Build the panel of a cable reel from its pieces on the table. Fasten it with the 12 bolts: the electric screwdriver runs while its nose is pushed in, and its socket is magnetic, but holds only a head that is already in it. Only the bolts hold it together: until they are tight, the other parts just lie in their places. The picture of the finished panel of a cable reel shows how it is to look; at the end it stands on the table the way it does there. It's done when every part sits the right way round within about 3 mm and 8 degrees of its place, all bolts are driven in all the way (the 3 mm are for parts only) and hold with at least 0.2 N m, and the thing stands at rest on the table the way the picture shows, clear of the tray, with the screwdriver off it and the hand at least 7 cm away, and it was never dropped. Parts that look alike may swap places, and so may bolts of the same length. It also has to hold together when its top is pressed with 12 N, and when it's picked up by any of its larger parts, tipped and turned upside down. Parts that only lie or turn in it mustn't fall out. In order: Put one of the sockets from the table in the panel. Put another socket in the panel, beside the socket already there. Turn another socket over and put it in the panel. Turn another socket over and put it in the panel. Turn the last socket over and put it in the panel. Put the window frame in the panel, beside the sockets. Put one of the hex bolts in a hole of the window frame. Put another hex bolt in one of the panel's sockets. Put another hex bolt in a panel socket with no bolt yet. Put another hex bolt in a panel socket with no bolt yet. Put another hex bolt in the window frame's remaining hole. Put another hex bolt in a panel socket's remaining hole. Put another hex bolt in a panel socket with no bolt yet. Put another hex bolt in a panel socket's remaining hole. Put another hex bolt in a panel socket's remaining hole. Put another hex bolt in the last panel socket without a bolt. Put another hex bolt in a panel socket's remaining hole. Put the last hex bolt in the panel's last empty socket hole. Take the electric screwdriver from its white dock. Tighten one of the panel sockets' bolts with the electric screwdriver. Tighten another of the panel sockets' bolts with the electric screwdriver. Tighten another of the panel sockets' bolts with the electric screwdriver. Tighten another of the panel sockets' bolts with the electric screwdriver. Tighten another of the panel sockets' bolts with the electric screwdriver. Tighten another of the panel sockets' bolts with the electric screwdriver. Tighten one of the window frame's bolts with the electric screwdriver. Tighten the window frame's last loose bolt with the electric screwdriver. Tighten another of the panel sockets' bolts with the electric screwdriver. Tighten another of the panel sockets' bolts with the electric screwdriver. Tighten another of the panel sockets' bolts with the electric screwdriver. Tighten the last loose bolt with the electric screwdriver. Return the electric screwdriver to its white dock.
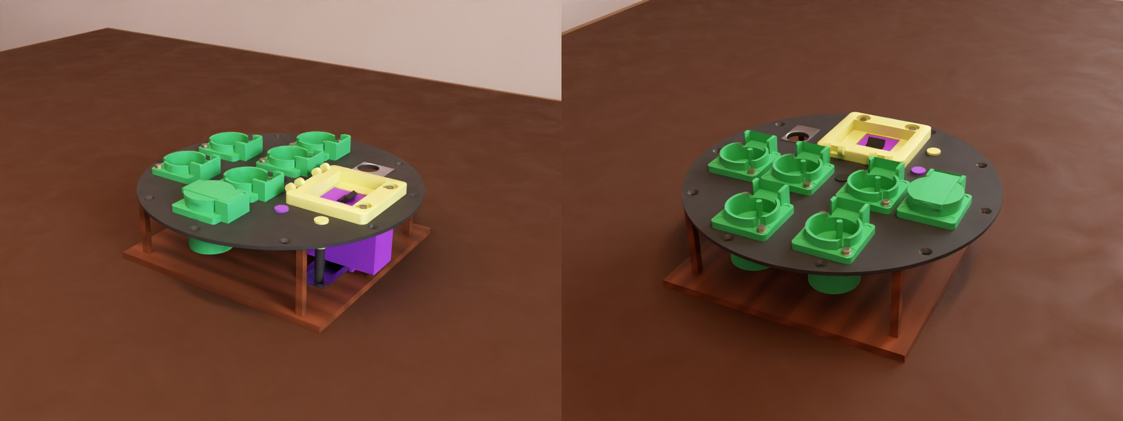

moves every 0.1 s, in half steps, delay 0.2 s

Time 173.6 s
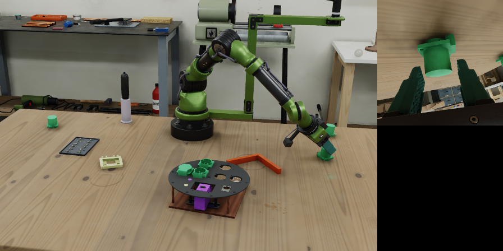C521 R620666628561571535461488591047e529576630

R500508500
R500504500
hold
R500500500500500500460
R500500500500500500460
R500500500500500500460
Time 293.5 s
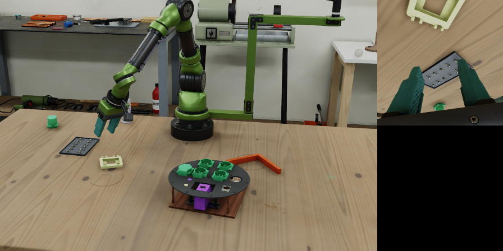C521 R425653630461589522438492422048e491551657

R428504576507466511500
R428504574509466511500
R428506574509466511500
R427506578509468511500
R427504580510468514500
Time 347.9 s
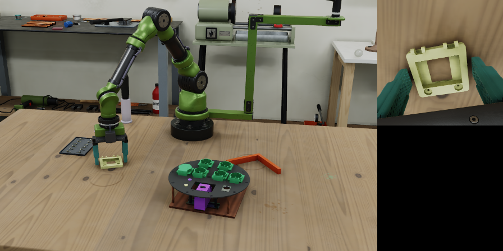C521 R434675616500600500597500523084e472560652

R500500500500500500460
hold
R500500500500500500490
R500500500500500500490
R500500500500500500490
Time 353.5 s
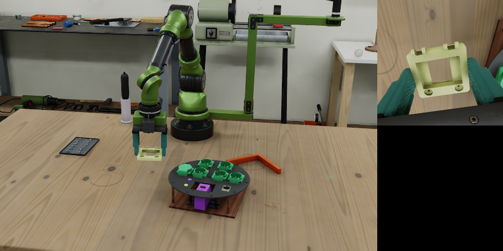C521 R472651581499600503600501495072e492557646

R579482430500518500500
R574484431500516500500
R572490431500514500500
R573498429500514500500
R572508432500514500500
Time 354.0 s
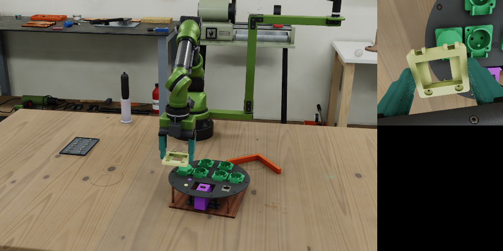C521 R493647562498600504598503479072e500564635

R559522445500510500500
R544532459
R526536477
R512534489
R504526495500502500500
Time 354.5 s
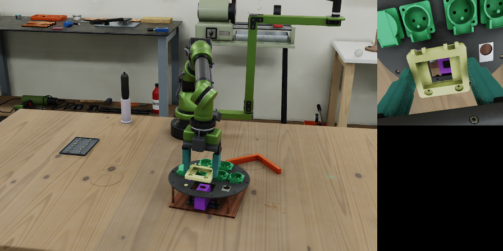C521 R509652548498600505596503471072e507579622

R501518498
R500508500
R500502500
hold
hold
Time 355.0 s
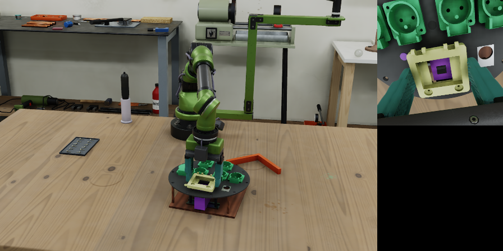C521 R510657547498600505595503470072e508582620

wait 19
R500504500
R500508500
R500508500
R500506500
R501504498
R503504497
R503502499499498497500
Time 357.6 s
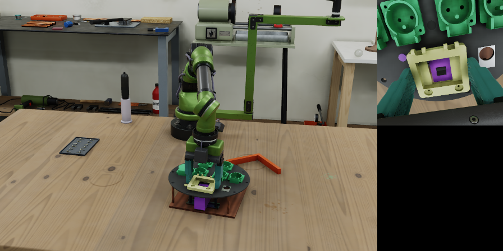C521 R510658547498600505595503470072e508583620

R500502500497498495500
R499502497
R497502497499500497500
R499502497498502499500
R498502499495500503500
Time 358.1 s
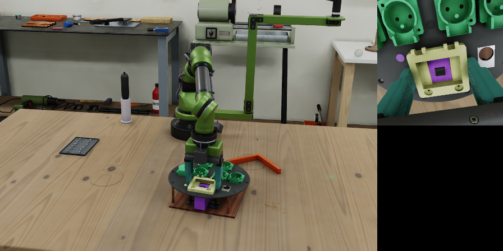C521 R510659546501600504596501471072e507583620

R498504499495500503500
R500502500496500501500
R500502500497500501500
hold
hold
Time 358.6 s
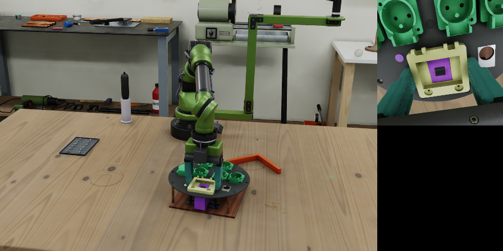C521 R510659546500600501595500470072e507581621

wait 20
R500502500500500500514
R500502500500500500507
hold
hold
hold
hold
hold
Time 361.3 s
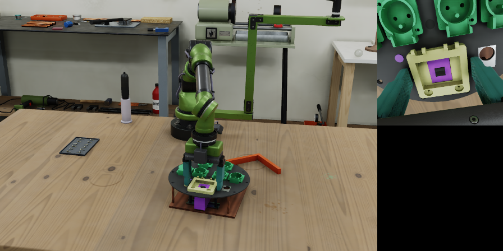C521 R510659546500600500595500470086e508580621

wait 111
R498492499
R497474501
R489460509
R471458531500504500500
R452466552501508498500
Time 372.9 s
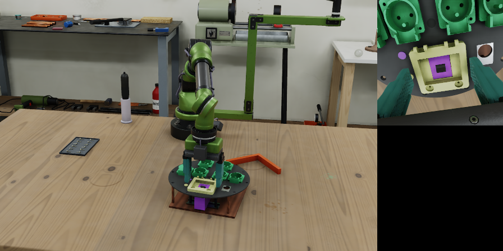C521 R509656547500600500595500470079e507580622

R437480566501514498500
R428494574501520498460
R427504578499528496460
R428510576500532494460
R426510575502532494500
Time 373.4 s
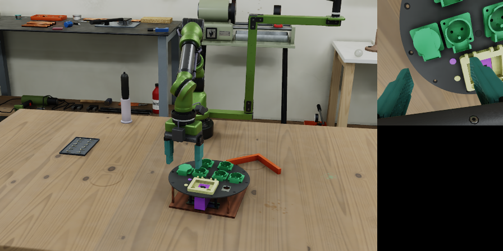C521 R494650563502600499591498459079e502565633

R426510575502532494460
R426512573502534494460
R425514571502534494471
R428512569504532495500
R427510571504532495500
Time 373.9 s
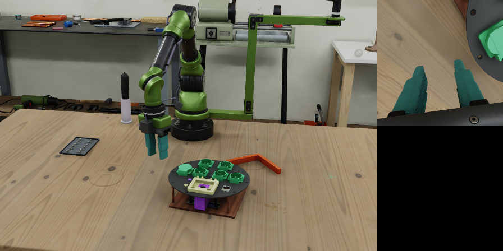C521 R474653583507600498573494432039e495557646

R428508574502534492500
R428508576502534492500
R428508574504532495500
R427508571504532495500
R429510572504534493500
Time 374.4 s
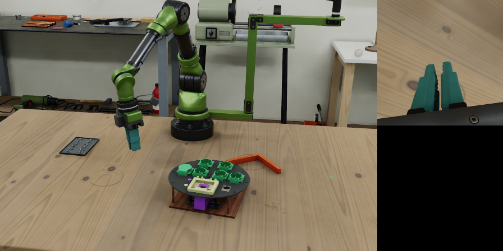C521 R454656603513599497548491413010e488554653

R431512573506534494500
R428512574506532494500
R426512573506532494500
R426512573506532494500
R426512573506532494500
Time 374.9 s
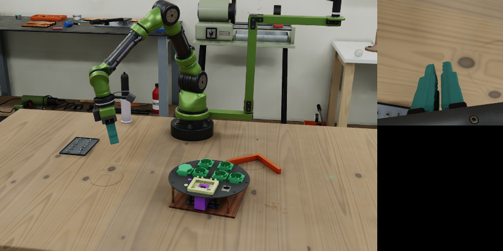C521 R435659623518598497519493402010e480555655

R428514576506532494500
R428516574506528495500
R430520570503522497500
R434524563503516497500
R446530550503512499500
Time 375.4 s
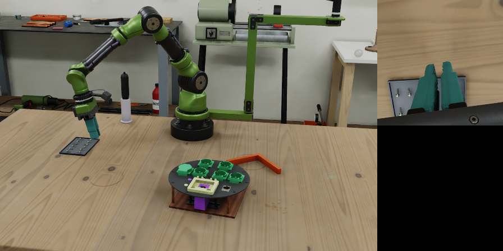C521 R415662643523597496490498400010e466561656

R461532536
R476532522502502501500
R489526509
hold
R500502500
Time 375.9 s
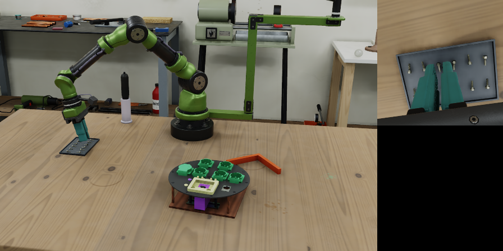C521 R404670653524597496483500402010e454569657

hold
hold
R500500500
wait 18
R502500501
R509500499
R517502499500502500500
R520504498
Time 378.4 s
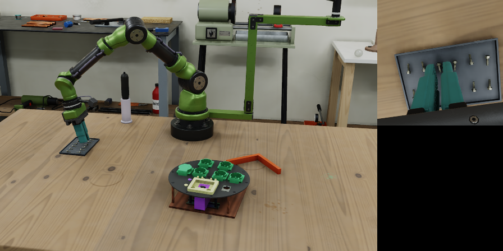C521 R405671653524597496483500402010e454570657

R518504497
R513506498
R508510501
R504510501
R500508500500502500500
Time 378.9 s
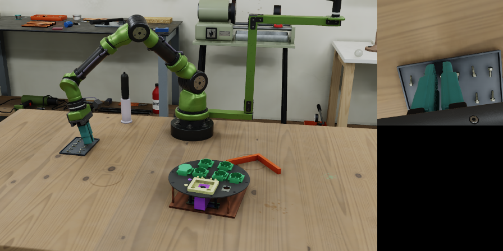C521 R409673653524597496482500402010e456568657

R500506500
hold
hold
R500502500500500500497
hold
R500500500
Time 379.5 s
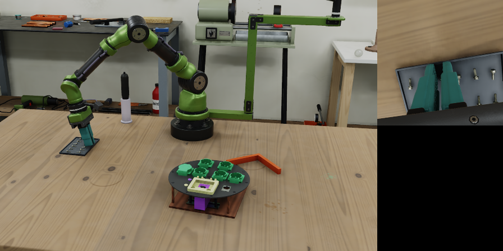C521 R409674653524597496481500402010e455569656

hold
R500500500500500500497
hold
R500500500
hold
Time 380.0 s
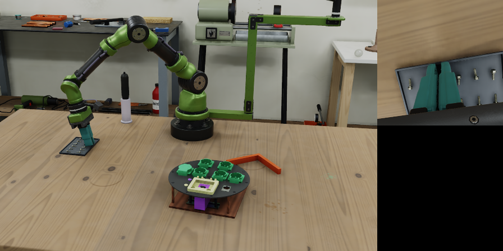C521 R409674653524597496481500402006e455569656

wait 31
R503488499
R506472494
R520462475499500497500
R540462452497500495500
R555468433497500489500
R564474424495500482500
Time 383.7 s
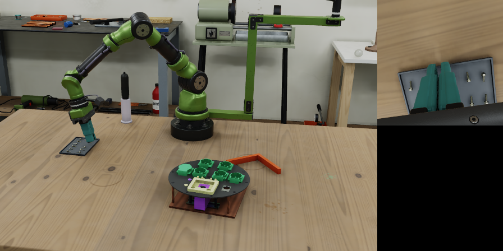C521 R412668649525597495481500402006e458566657

R566478418493500475500
R568480417493502470500
R568482419493502468500
R570482419493502468500
R571482422491502468500
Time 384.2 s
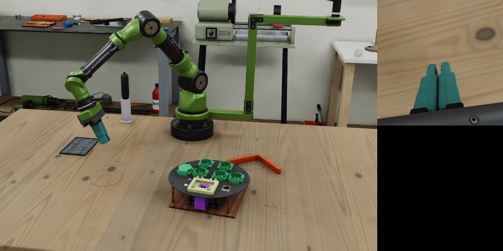C521 R430662628544589490480499402006e464564653

R571482422491502468500
R569484421494500467500
R567484421493500468500
R567486421491502468500
R568484419491502468500
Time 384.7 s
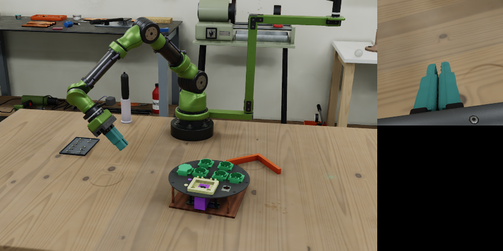C521 R449657607568572485479500402006e463568647

R568484417493502468500
R570484417493502468500
R570486419493502468500
R565484420493502468500
R565482420493502468500
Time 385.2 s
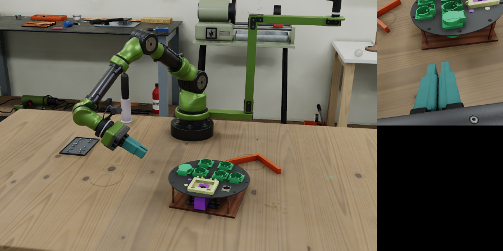C521 R468653584586547480477500403006e462576639

R565482422491502468500
R565484422493502468500
R563486419493502468500
R564488417494502473500
R561492421494502479500
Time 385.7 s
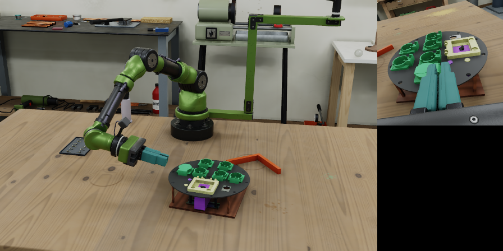C521 R485648563596519477477501403006e463589629

R556498428497502484500
R553504439499502491500
R539512456499502496500
R524520472
R509522486
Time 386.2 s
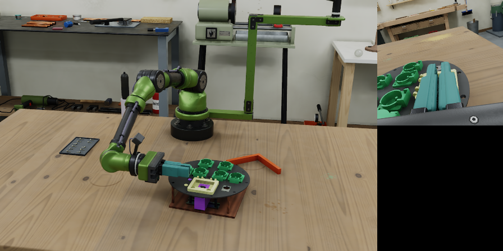C521 R501647544597502477477502403006e469604619

R502518494
R501512498
R500506500
hold
hold
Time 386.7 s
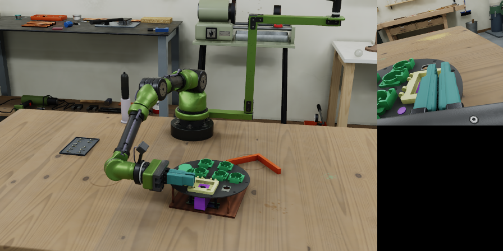C521 R503652541597502476476502403006e471610617

hold
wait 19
R500502500498500499500
hold
R500504500
hold
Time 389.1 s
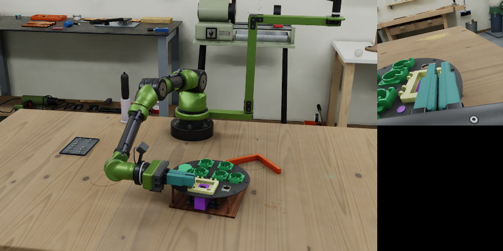C521 R503652541597502476476501403006e470610617

R500504500
hold
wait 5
R502500501
hold
R500502500
